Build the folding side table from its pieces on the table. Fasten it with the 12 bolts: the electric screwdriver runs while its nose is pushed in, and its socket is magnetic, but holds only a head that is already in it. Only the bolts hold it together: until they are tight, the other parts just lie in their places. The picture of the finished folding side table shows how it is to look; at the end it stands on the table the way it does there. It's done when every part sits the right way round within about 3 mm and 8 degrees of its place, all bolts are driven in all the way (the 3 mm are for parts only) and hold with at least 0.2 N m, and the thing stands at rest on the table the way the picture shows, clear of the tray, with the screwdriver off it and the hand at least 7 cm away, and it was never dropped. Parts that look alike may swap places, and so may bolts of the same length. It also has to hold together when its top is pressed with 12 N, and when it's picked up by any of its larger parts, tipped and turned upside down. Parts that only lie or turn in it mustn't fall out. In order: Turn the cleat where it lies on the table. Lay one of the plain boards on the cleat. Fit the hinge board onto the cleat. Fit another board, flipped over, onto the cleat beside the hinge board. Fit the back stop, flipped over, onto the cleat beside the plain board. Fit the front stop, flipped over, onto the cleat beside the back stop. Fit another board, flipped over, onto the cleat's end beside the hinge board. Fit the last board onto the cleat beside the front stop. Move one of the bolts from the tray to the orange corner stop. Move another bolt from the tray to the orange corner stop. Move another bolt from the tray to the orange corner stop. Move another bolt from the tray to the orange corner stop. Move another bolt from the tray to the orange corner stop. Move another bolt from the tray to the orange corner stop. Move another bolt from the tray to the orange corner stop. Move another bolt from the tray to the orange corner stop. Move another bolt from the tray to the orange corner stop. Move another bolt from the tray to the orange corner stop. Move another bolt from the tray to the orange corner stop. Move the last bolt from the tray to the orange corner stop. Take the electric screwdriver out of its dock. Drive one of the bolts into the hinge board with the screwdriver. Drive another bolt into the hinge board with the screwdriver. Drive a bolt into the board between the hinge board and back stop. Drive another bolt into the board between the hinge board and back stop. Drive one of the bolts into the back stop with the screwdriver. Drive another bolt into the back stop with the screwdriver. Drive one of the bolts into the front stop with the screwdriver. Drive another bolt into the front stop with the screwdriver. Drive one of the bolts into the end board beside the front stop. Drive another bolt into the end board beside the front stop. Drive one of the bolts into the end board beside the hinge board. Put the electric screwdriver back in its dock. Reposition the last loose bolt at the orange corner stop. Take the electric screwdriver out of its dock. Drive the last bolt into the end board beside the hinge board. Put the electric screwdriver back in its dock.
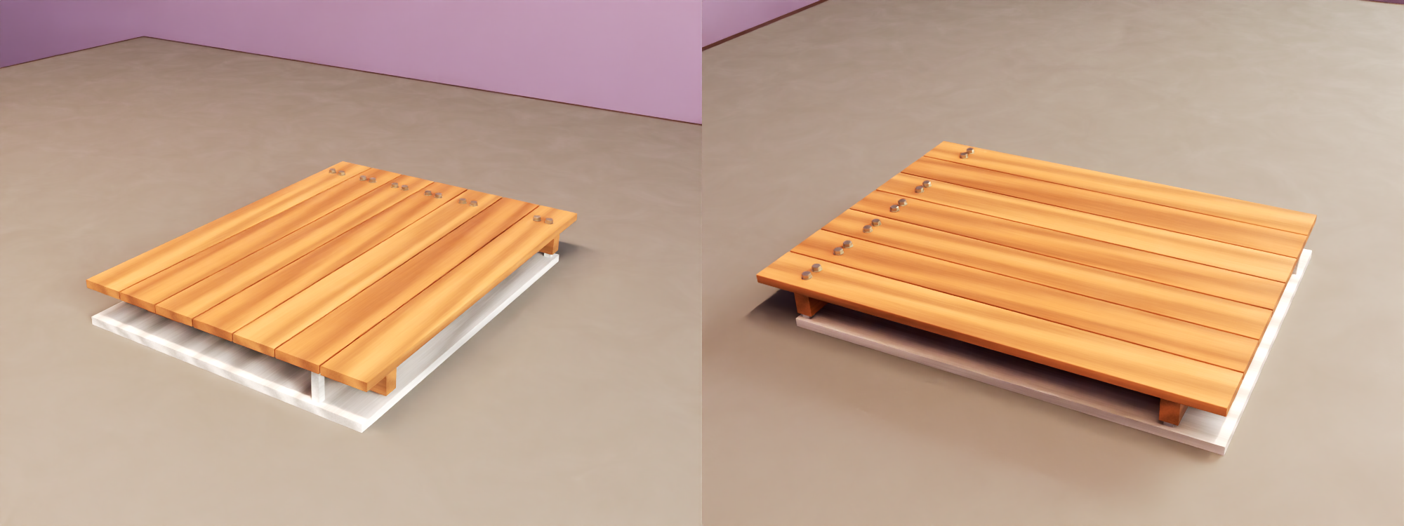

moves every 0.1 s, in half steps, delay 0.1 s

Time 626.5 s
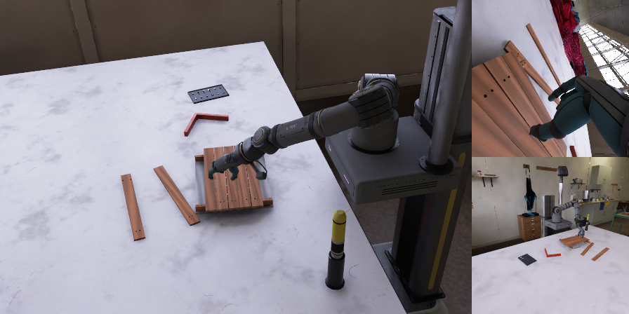C538 R471750543482592536402484493033t513507605i513570605m506536562e564670499

B527547499
B523539500
B518531500
B512521500
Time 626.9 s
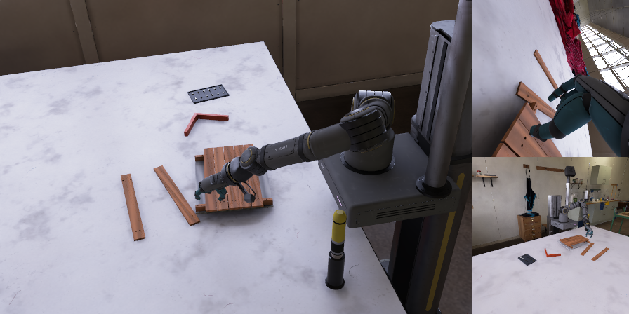C538 R463750523482592536402484493033t513507605i513570605m506536562e557670481

B506511500
hold
hold
hold
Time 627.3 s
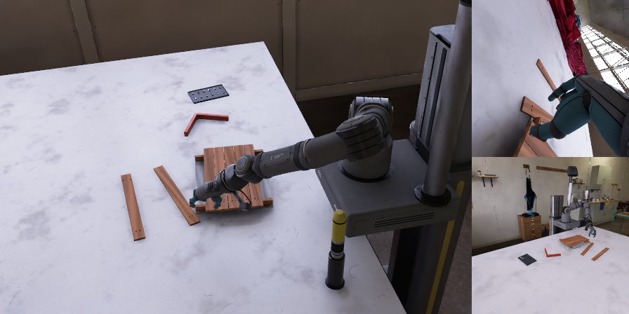C538 R462750519482592536402484493033t513507605i513570605m506536562e556670478

hold
hold
hold
hold
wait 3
